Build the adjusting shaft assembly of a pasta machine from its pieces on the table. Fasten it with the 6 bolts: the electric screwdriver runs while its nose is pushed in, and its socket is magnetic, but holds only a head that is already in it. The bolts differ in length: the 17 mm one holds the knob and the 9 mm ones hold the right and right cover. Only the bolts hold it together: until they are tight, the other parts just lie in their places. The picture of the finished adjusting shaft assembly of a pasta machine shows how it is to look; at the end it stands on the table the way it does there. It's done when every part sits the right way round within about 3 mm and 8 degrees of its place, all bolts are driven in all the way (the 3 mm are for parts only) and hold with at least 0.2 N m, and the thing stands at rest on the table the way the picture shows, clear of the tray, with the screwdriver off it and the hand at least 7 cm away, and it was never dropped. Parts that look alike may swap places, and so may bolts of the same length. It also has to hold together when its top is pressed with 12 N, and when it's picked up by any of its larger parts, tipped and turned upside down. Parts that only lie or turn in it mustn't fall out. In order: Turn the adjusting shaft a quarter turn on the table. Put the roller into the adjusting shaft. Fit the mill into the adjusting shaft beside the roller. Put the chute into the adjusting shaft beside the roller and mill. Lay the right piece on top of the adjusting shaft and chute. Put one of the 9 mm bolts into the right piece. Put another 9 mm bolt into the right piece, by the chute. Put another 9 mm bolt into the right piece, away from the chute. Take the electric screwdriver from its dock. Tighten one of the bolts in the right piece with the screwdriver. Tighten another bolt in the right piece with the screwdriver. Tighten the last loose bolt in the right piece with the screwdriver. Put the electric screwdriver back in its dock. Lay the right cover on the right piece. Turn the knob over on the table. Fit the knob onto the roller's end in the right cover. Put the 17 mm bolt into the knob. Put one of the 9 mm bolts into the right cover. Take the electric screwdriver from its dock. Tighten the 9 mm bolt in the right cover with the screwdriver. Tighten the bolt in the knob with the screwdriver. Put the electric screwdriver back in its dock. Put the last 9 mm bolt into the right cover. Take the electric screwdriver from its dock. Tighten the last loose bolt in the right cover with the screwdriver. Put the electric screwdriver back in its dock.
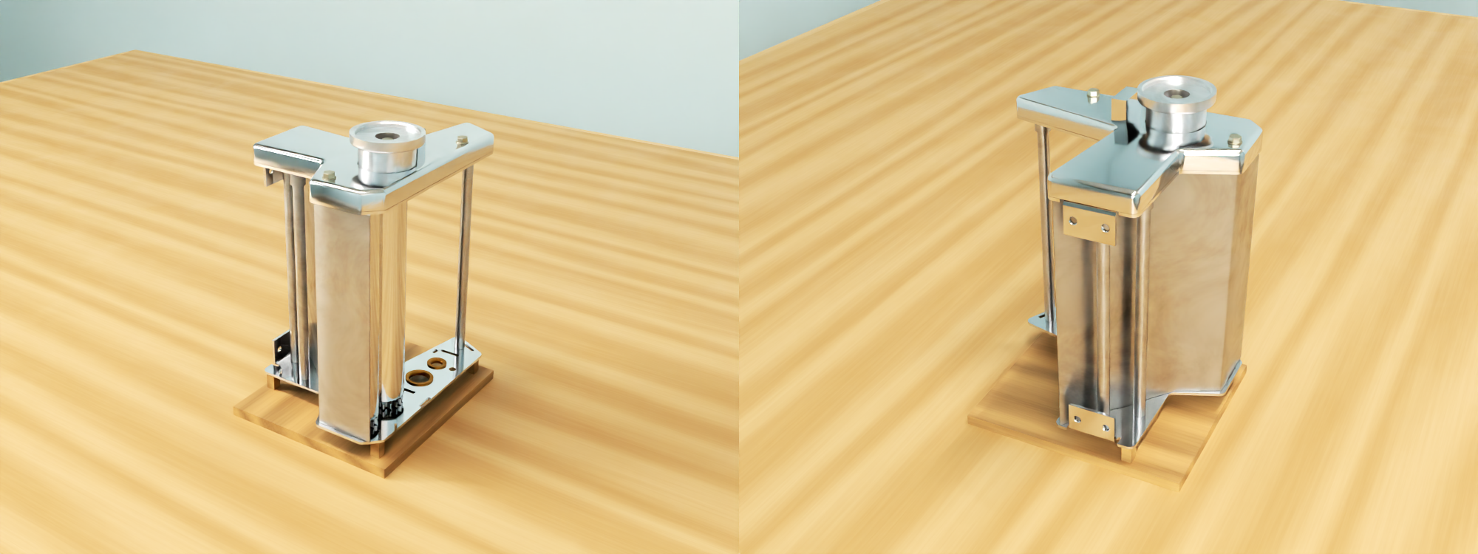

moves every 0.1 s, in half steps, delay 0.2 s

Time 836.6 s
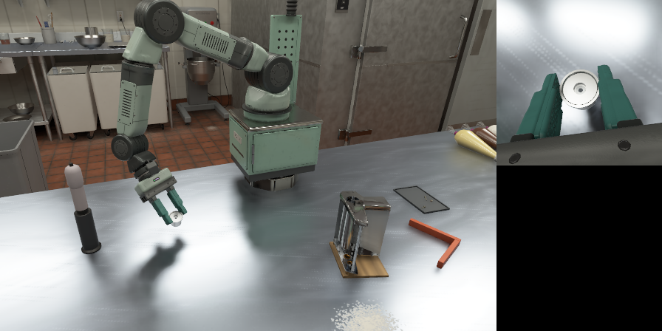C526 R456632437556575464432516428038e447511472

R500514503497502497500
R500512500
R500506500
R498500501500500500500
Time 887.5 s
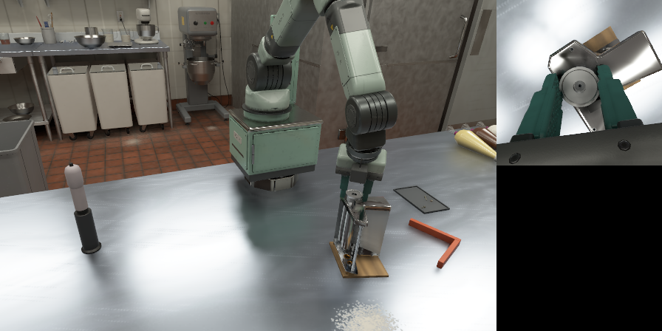C526 R565600418510595530594501466038e540485453

R500502500499492498500
R502502499500492500500
hold
hold
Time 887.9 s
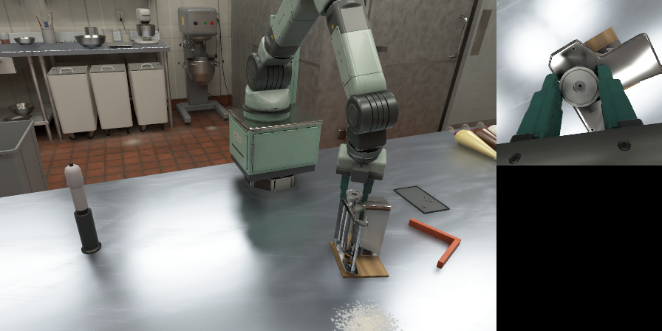C526 R565600418509595530596500471038e540485453

R502502499499502498500
R502502499499504498500
R502502499499508498500
R502502499499510498500
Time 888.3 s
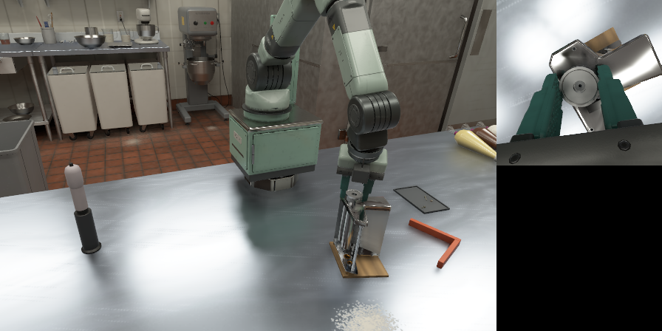C526 R565600418508595530596501471038e541485453

R502502499499510498500
R502502499500512500500
R502502499500510500500
R502502499500510500500
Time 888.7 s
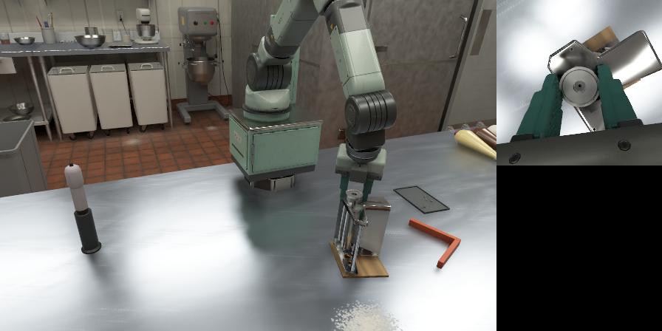C526 R565600418511595529594500465038e540485453

hold
hold
R503502500500500500500
R503502500500498500500
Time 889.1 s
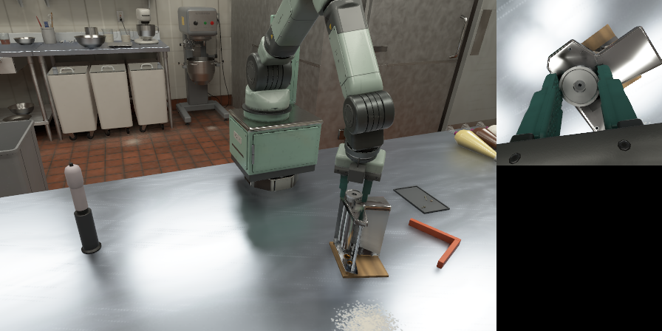C526 R565600418512595529592500461038e540485453

R501502502499494498500
R501502502499490498500
hold
hold
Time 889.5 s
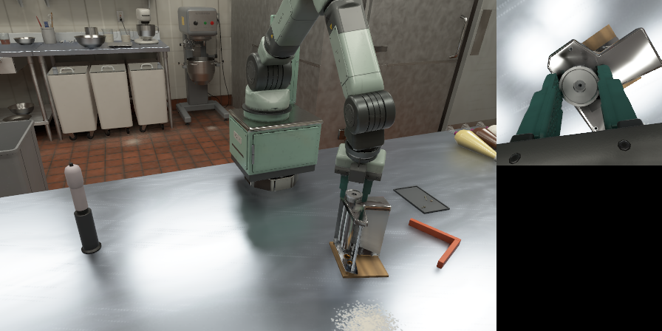C526 R565600418511595529593500464038e540485454

hold
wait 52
R503502500500500500514
R503502500500500500510
hold
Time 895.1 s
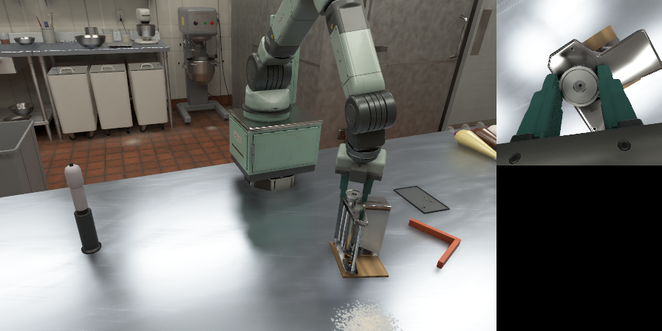C526 R565600418510595529594500466038e540485454

hold
hold
R500498500
R498494501
R501486502
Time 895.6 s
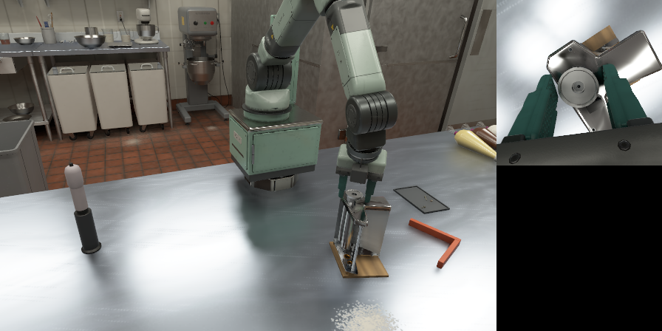C526 R566601418510595529594500466048e541485453

R507478502
R517468504
R526462509
R530460514
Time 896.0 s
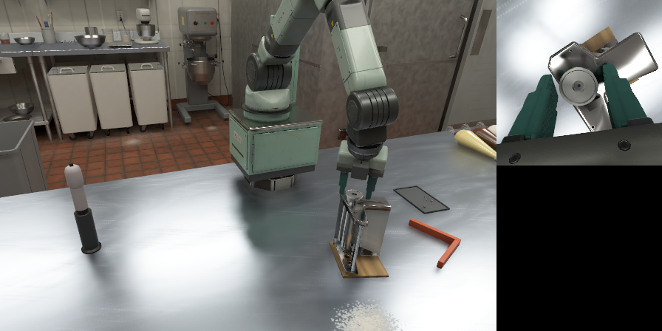C526 R566598418510595529594500466048e540483455

R531464515
R527472514
R520480512
R511488507
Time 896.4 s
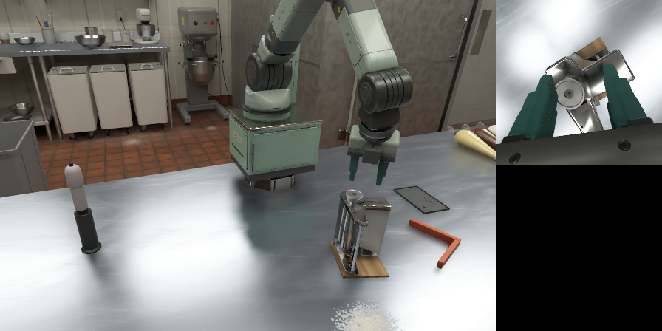C526 R572590421510595529594500466048e542479460

hold
hold
hold
hold
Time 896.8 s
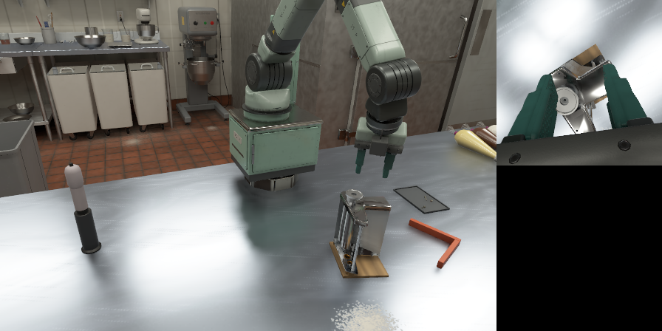C526 R575587422510595529594500466048e543478462

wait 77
R501500502500500500476
R504502502
R510504505500498500500
R520508512498498501500
R534514518498496504500
R549520530497496505500
R563528541495494507500
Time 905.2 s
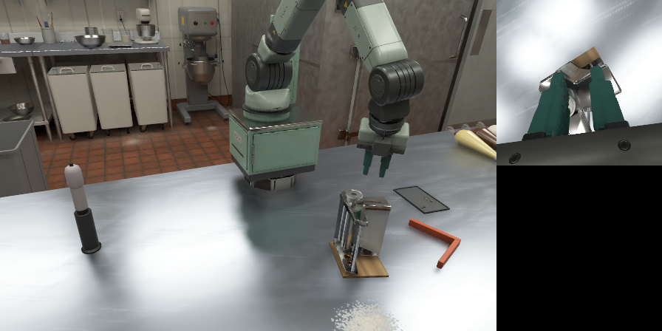C526 R577588424510595529594501466024e544478462

R570534545495494507500
R571536547494494505500
R570538548494494505500
R570540548494494505500
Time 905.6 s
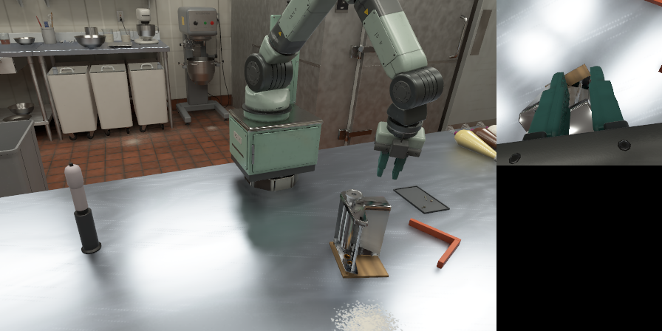C526 R590594431504596526595504470024e553481464

R567540548493494504500
R567540551494494502500
R567540554494494502500
R568542555491494502500
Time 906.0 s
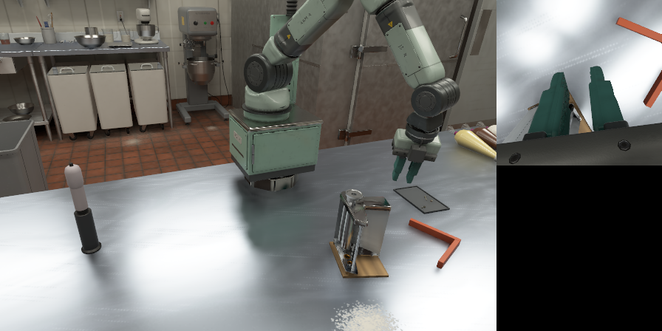C526 R605602442499598521596507475024e565485468

R566544557491494502500
R562544558493494501500
R563542559493494498500
R562542558493494498500
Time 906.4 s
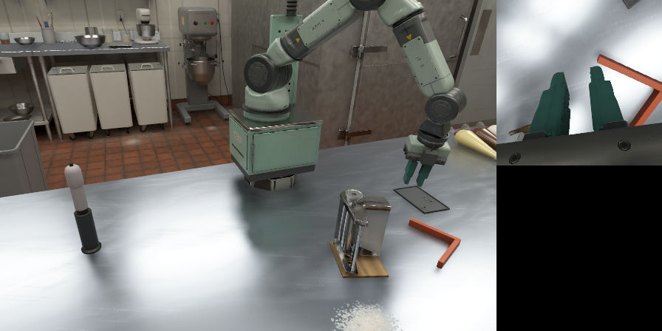C526 R619611453496599516597508478024e578491475

R559544560490494498500
R556546563490494498500
R553544563492494496500
R553544563492494496500
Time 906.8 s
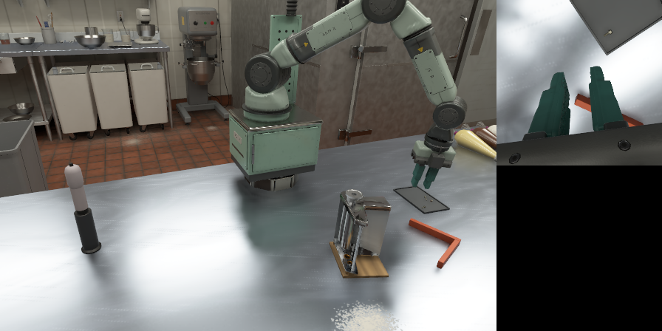C526 R632621466496599510598506483024e589499483

R553542563492494496500
R549538555492496496500
R536530543495496497500
R524522532496496498500
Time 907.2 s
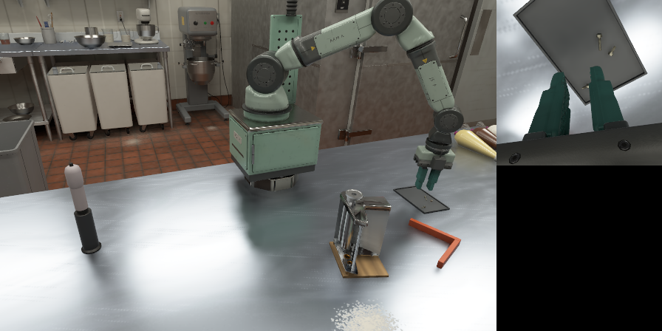C526 R644630480497600503599503487024e598507495

R513512515
R506506508499500498500
hold
hold
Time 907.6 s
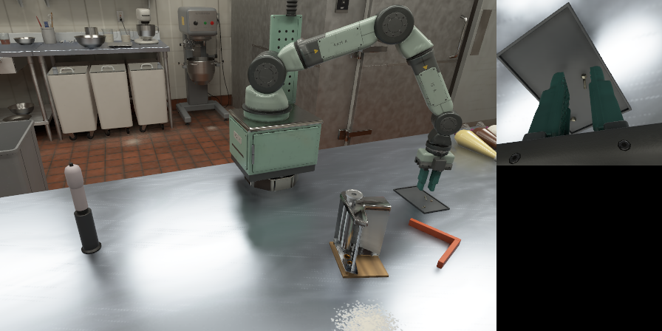C526 R650635487499600500599501489024e602512502

hold
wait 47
R500500500500500500487
R500502500500502500500
R502506499500504500500
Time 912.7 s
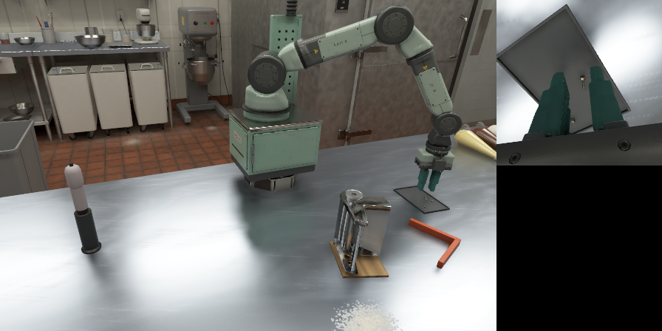C526 R650636487499600500599501489024e602513502

R502512496500506500500
R502516496500508500500
R500520497500508500500
R502520496500508500500
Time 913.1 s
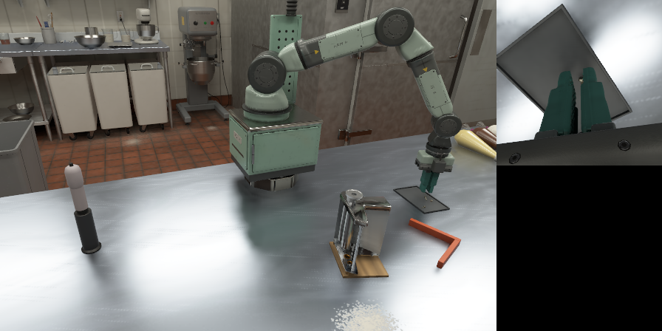C526 R650637487499600500599501486011e602514502

R502516496500506500500
R500510497
R502506499
hold
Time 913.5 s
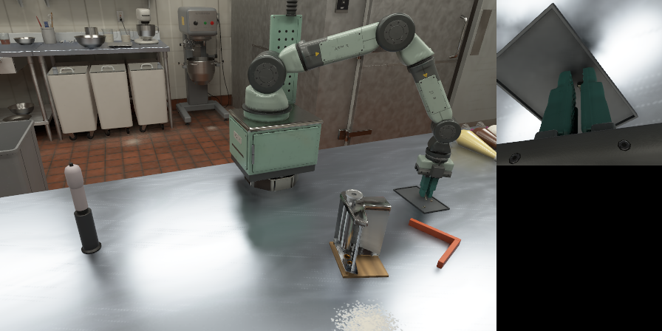C526 R650641486499600500598501481011e604517502

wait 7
R500502500
R500504500
R498504501
R498504501
